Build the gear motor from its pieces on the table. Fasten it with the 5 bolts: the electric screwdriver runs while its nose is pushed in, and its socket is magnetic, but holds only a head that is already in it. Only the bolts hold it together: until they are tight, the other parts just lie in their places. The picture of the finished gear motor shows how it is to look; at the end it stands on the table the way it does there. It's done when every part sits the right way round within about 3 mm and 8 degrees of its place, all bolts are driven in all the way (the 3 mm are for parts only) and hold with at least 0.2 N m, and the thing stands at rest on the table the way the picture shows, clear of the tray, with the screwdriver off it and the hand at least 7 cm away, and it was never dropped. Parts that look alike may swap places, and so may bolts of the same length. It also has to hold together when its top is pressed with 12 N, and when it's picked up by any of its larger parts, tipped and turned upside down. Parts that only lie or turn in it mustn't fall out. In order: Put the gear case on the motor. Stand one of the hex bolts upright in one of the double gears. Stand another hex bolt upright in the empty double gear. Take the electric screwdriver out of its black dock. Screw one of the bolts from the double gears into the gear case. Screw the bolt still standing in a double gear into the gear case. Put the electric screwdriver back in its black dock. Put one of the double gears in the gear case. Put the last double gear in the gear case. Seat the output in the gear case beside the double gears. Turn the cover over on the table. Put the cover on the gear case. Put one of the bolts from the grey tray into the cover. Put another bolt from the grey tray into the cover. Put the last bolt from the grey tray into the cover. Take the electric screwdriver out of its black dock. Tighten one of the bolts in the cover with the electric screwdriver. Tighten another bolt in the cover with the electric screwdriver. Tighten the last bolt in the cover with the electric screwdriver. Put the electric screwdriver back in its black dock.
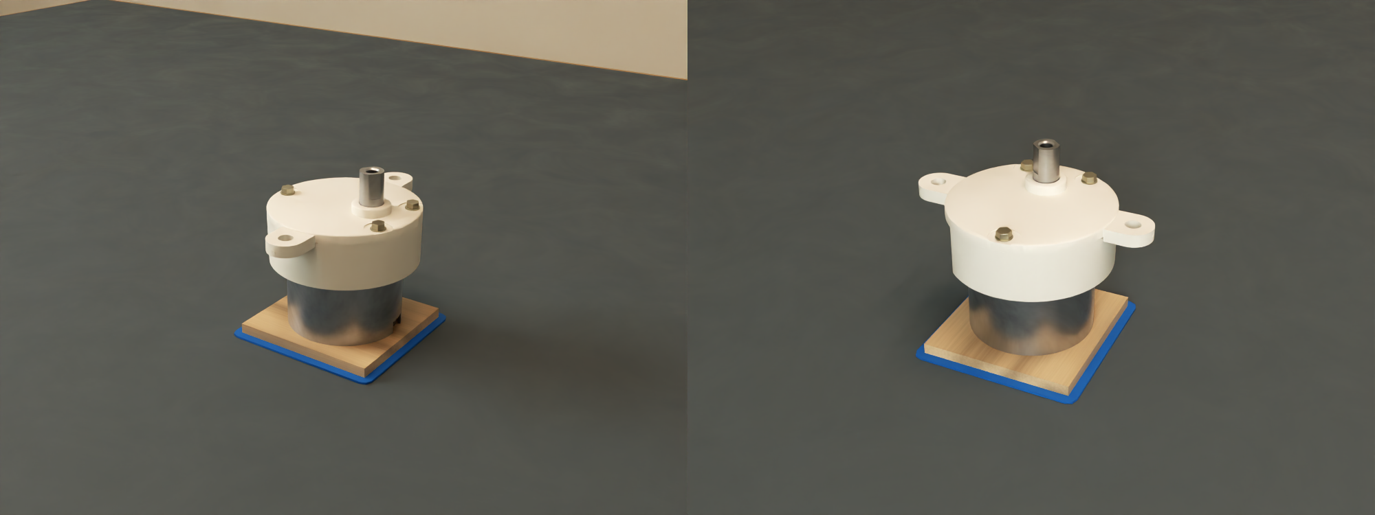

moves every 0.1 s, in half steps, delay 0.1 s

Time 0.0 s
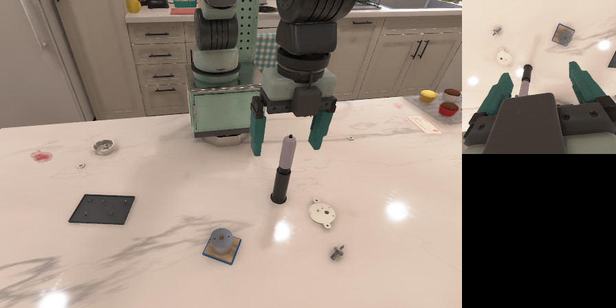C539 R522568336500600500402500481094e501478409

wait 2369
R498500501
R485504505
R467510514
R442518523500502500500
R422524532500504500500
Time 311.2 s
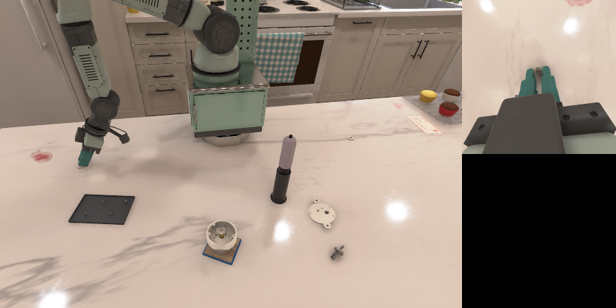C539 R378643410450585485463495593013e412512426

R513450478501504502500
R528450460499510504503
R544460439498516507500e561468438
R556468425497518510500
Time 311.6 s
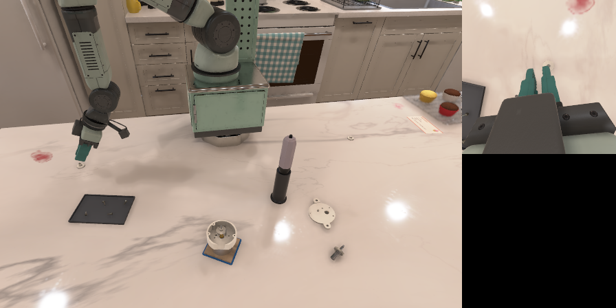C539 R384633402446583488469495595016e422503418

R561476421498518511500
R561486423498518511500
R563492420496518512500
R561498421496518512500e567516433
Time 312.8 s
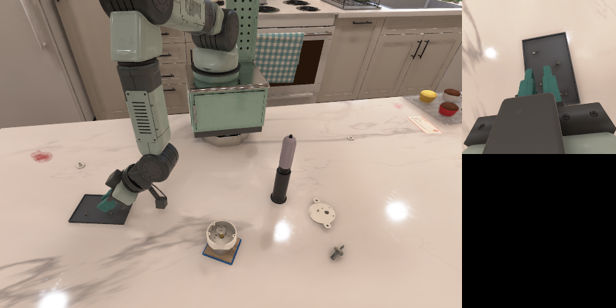C539 R416639361427568502503500600016e456519381

R500512500
hold
hold
hold
hold
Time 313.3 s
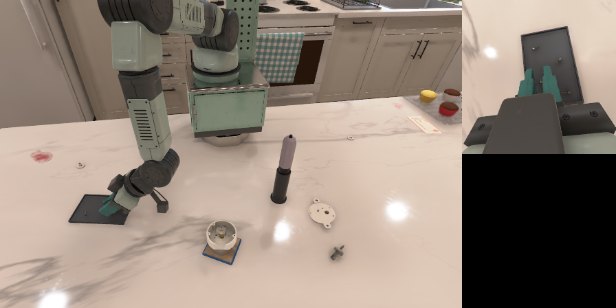C539 R416641361427568502502500600016e456522380

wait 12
R502506499500496500500
R502512499500494500500
R502514499500494500500
R500512500
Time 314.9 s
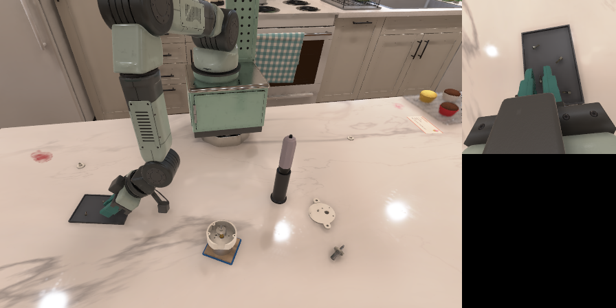C539 R416643361427568499499500600016e456523379

R500510500
R500506500
R500502500
R500500500500500500484
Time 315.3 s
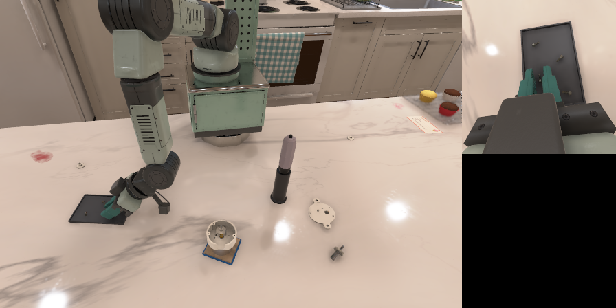C539 R416644361427568499499500600016e456525379

hold
hold
hold
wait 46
R500494500
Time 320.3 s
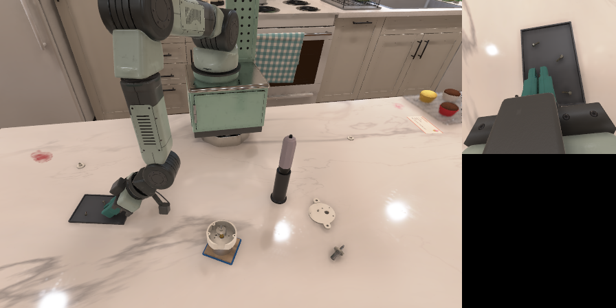C539 R416644361427568499499500600006e456525379

R502478499
R513460502
R537446508
R557434511499502498500
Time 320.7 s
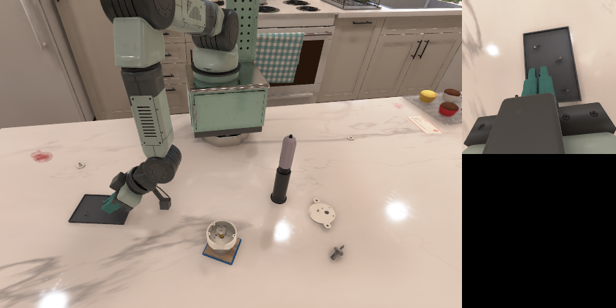C539 R420637361427569499498500600006e459517381

R573432514498504494500e530430525
R581434518497504492500
R584436521497504491500
R590438521496504489500
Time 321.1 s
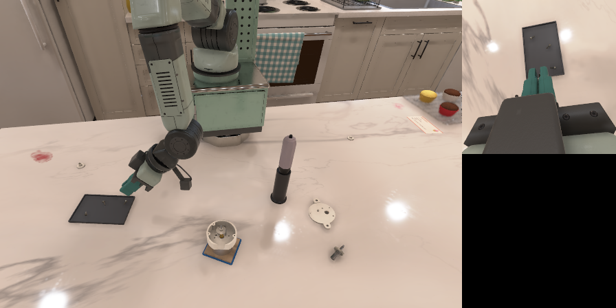C539 R434624364430571498500502600006e464506385

R592442524496504489500
R594444526494506489500
R595448528494506489500e531448540
R596454529495506487500
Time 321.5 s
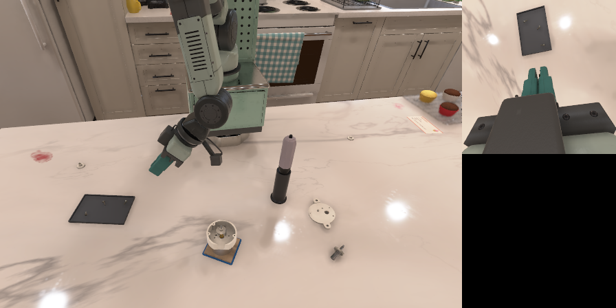C539 R454611369436577497504507600006e473492394

R598456531495506487500
R599460532495506487500
R602462536495506485500
R600466536495508485500
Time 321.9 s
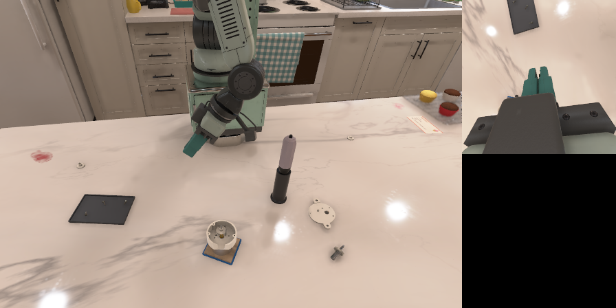C539 R478601377445583496509511599006e482480405

R601470538495508485500
R603474539494508483500
R602478542494508483500
R603482544494508483500
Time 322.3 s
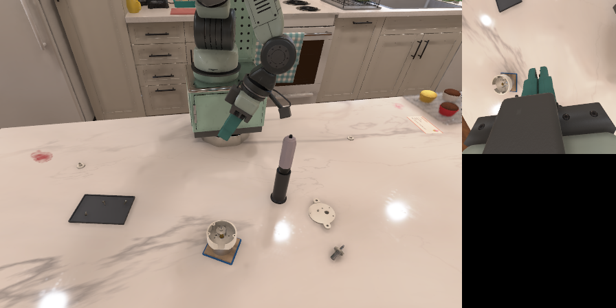C539 R500595386454589494516515598006e489474413

R603488544494508483500e526490518
R604492546493508481500
R602496546493510481500
R605502549493510479500
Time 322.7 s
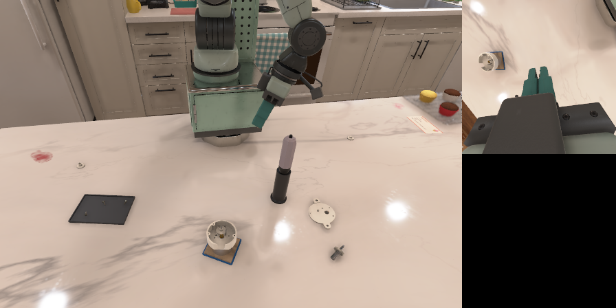C539 R522593396465593492524517595006e496473417

R602508553493510479500
R597512552493510479500
R600516553493510479500
R601520555493510479500
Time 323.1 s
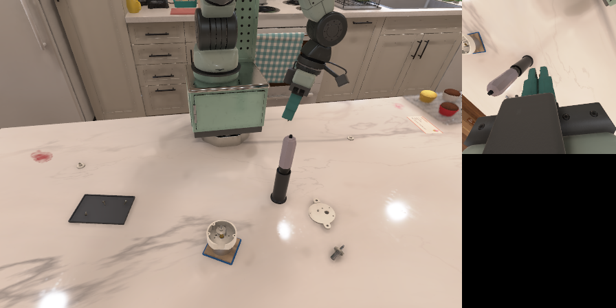C539 R541595406477597489533519593006e503473418

R597522557492510477500
R595524557492510477500
R596530559494510477500
R594536560493512475500
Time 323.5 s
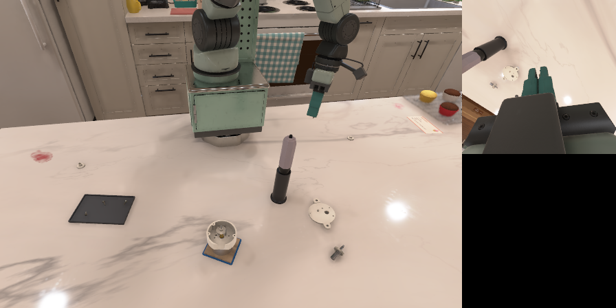C539 R562600418491598484542519589006e516476420

R589540559493512475500
R584540557491512476500
R585544559491512474500e581532543
R580548558492512473500
